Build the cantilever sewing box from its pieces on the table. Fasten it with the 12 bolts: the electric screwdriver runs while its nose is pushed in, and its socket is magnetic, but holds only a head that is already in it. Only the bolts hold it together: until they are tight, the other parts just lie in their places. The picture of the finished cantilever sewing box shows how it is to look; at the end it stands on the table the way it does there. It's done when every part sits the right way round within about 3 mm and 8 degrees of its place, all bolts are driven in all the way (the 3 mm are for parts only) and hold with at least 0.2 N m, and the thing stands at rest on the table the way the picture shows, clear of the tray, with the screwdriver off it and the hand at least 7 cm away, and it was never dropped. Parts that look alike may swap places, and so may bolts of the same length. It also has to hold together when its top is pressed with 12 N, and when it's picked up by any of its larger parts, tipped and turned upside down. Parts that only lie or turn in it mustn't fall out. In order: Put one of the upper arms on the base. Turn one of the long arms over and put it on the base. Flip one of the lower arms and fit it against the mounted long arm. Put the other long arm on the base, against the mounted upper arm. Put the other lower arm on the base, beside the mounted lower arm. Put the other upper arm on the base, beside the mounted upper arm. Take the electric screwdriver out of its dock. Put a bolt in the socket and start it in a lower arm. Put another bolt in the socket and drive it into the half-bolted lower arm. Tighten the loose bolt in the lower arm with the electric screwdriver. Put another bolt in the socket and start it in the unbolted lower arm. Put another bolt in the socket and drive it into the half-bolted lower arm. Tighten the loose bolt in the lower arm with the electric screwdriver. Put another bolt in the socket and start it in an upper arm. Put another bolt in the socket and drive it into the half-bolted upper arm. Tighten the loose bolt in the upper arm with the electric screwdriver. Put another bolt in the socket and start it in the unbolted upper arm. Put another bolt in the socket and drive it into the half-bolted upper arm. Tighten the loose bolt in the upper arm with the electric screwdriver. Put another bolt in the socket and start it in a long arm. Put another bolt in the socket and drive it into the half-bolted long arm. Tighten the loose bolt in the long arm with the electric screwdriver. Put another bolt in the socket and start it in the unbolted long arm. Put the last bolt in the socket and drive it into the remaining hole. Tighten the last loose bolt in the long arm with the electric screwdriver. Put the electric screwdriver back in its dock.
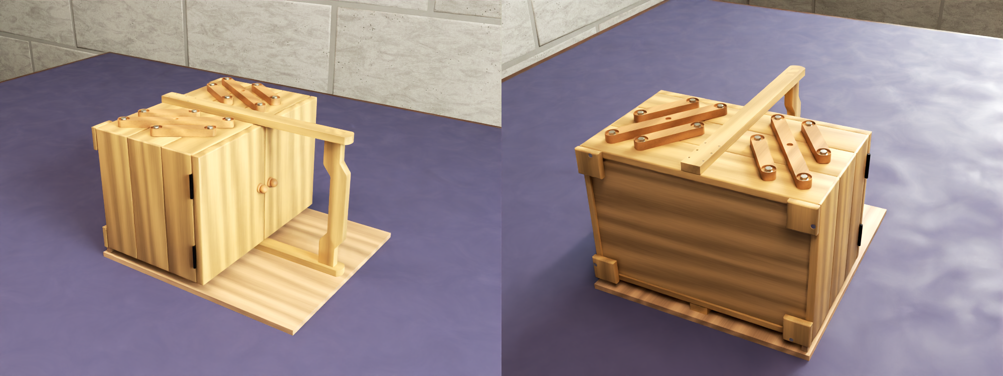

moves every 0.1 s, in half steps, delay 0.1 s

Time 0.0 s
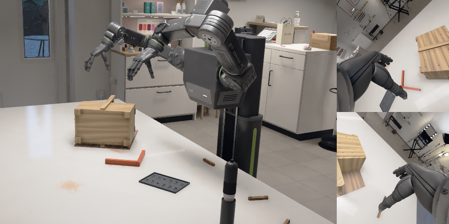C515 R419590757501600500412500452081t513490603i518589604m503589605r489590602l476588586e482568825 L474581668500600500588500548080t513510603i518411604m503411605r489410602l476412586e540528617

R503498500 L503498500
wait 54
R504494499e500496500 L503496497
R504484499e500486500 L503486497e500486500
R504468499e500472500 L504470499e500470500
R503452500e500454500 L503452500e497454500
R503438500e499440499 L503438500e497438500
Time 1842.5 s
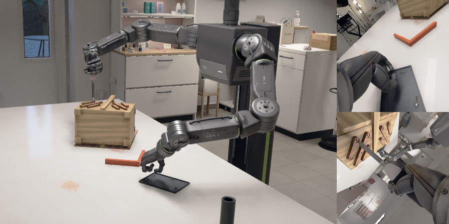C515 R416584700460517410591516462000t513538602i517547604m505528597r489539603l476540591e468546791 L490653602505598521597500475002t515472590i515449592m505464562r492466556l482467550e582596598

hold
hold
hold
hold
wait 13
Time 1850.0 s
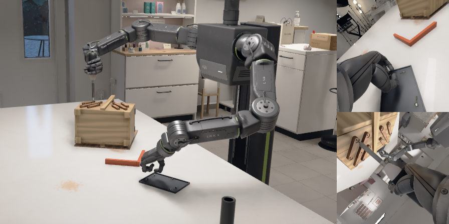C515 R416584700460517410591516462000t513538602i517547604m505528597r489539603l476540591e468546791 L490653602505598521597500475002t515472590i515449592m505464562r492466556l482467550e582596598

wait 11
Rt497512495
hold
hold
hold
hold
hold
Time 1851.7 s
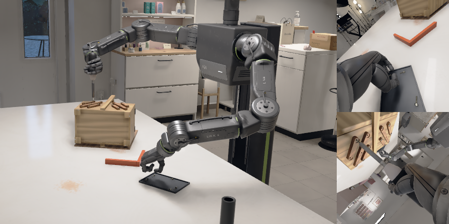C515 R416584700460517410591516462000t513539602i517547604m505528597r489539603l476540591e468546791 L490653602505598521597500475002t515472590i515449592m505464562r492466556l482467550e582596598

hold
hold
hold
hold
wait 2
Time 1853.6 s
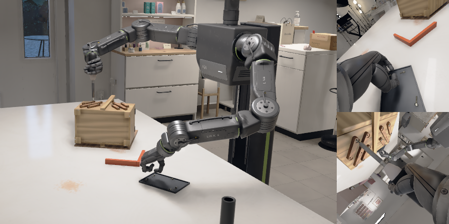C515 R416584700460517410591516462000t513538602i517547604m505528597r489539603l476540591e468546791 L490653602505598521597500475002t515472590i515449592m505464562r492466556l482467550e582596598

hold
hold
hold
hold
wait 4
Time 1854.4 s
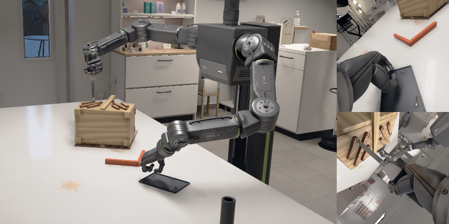C515 R416584700460517410591516462000t513538602i517547604m505528597r489539603l476540591e468546791 L490653602505598521597500475002t515472590i515449592m505464562r492466556l482467550e582596598

hold
hold
hold
hold
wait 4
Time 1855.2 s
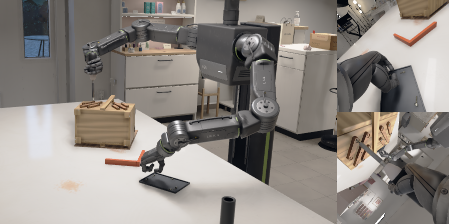C515 R416584700460517410591516462000t513538602i517547604m505528597r489539603l476540591e468546791 L490653602505598521597500475002t515472590i515449592m505464562r492466556l482467550e582596598

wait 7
R506498497
R506498495
hold
R506498497
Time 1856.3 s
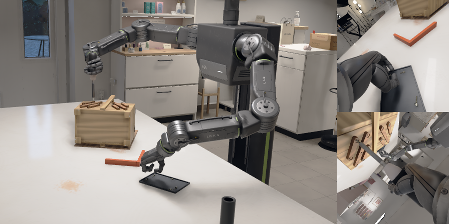C515 R416584699460517410591516462000t513538602i517547604m505528597r489539603l476540591e468546790 L490653602505598521597500475002t515472590i515449592m505464562r492466556l482467550e582596598

hold
hold
Rt497512495
hold
hold
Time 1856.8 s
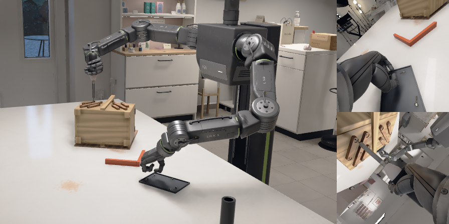C515 R416584699460517410591516462000t513539602i517547604m505528597r489539603l476540591e468546790 L490653602505598521597500475002t515472590i515449592m505464562r492466556l482467550e582596598

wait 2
R503498500
Rl500498499
R503500500
R503500500
R503500500l499499500
R503500500
R503500500
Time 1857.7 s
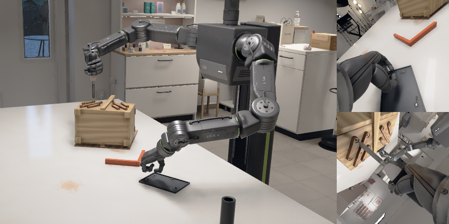C515 R416584699460517410591516462000t513539602i517547604m505528597r489539603l476540591e468546790 L490653602505598521597500475002t515472590i515449592m505464562r492466556l482467550e582596598

R503500500
R504500502
R504500502
R504500502
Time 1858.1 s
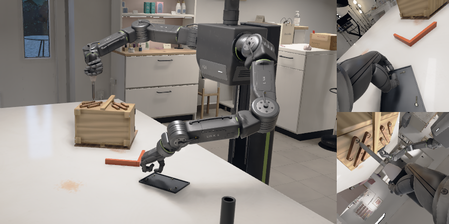C515 R416585699460517410591516462000t513539602i517547604m505528597r489539603l476540591e468546790 L490653602505598521597500475002t515472590i515449592m505464562r492466556l482467550e582596598

R503500500
R503500500
R503500500
hold
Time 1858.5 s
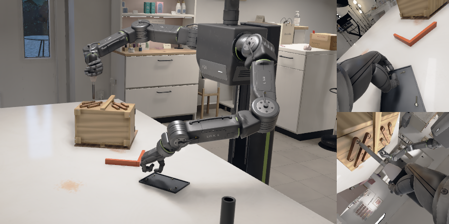C515 R416585699460517410591516462000t513539602i517547604m505528597r489539603l476540591e468547790 L490653602505598521597500475002t515472590i515449592m505464562r492466556l482467550e582596598

Rl500498499
hold
R501498501t498511496
hold
R501500501
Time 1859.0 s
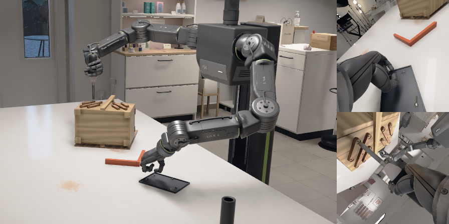C515 R416586699460517410591516462000t513538602i517547604m505528597r489539603l476540591e468547790 L491653602505598521597500475002t515472590i515449592m505464562r492466556l482467550e582596598

Rl499499500
R504500502
R503500500
R503500500
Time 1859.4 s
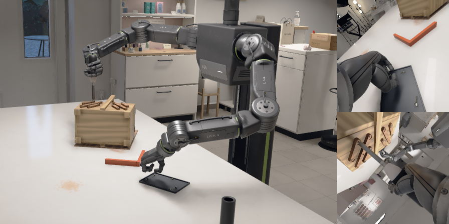C515 R416586699460517410591516462000t513538602i517547604m505528597r489539603l476540591e468547790 L490653602505598521597500475002t515472590i515449592m505464562r492466556l482467550e582596598

R503500500
R503500500
R503500500
R503502500
R503496500
hold
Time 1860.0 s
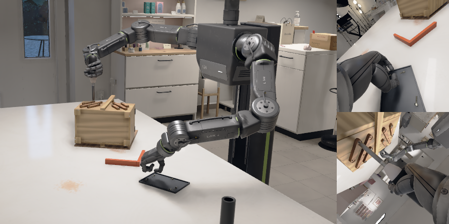C515 R416587699460517410591516462000t513538602i517547604m505528597r489539603l476540591e467547790 L491653602505598521597500475002t515472590i515449592m505464562r492466556l482467550e582596598

hold
hold
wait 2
Rl500498500
R503498500
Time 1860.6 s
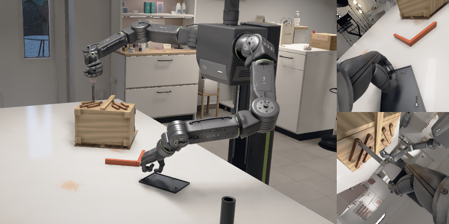C515 R416586699460517410591516462000t513538602i517547604m505528597r489539603l476540591e467547790 L490653602505598521597500475002t515472590i515449592m505464562r492466556l482467550e582596598

hold
hold
Rt497512495
hold
Rl501498499
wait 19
Rt498511496
hold
hold
hold
hold
hold
hold
hold
hold
hold
R504498502
Rl500499500
hold
R503500500
Rl500498499
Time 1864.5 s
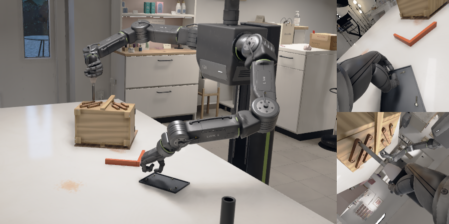C515 R416587699460517410591516462000t513538602i517547604m505528597r489539603l476540591e468547790 L491653602505598522597500475002t515472590i515449592m505464562r492466556l482467550e582596598

hold
Rl501498499
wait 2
R501498501
R503494500l500499500
R503492500
R504492499
hold
R504496499l501498499
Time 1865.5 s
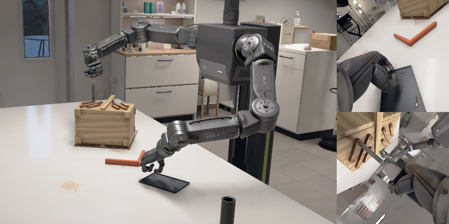C515 R416586699460517410591516462000t513538602i517547604m505528597r489539603l476540591e468547790 L490653602506598521597500475002t515472590i515449592m505464562r492466556l482467550e582596598

R504498499
hold
R503500500l500499500
R503500500
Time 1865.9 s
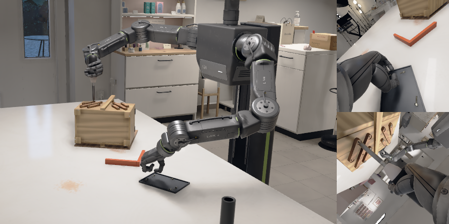C515 R416586699460517410591516462000t513538602i517547604m505528597r489539603l476540591e468547790 L491653602505598521597500475002t515472590i515449592m505464562r492466556l482467550e582596598

Rt497512495
hold
hold
hold
hold
Rl501498499
hold
R503498500
R503500500l500499500
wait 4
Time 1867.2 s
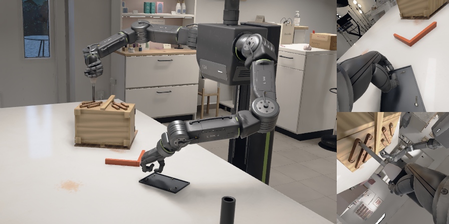C515 R417587699460517410591516462000t513539602i517547604m505528597r489539603l476540591e467547790 L491653602505598522597500475002t515472590i515449592m505464562r492466556l482467550e582596598

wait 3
R503500500
R503504500
R503506500l501498499
R501508501t498511496
R501506501
hold
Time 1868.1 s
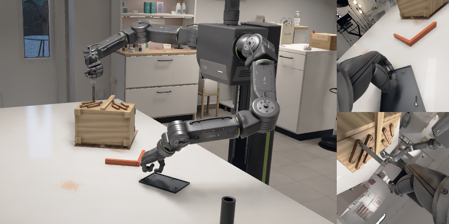C515 R417587699460518410591516462000t513538602i517547604m505528597r489539603l476540591e467548789 L491653602505598522597500475002t515472590i515449592m505464562r492466556l482467550e582596598

hold
R501504501500500500500l500499500
hold
hold
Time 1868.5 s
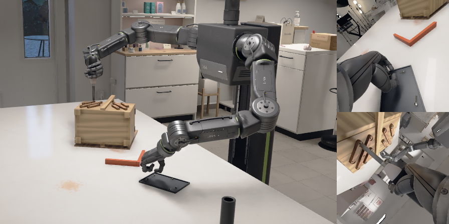C515 R417588699460518410591516462000t513538602i517547604m505528597r489539603l476540591e467547789 L491653602505598522597500475002t515472590i515449592m505464562r492466556l482467550e582596598

R503504503
hold
hold
Rl501498499
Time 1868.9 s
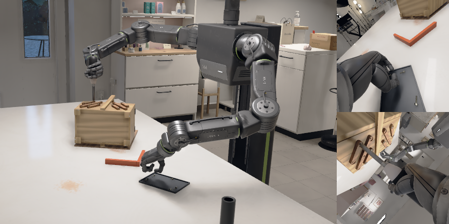C515 R417588699460518410591516462000t513538602i517547604m505528597r489539603l476540591e467548789 L491653602505598522597500475002t515472590i515449592m505464562r492466556l482467550e582596598

R501504501
hold
Rl501499500
hold
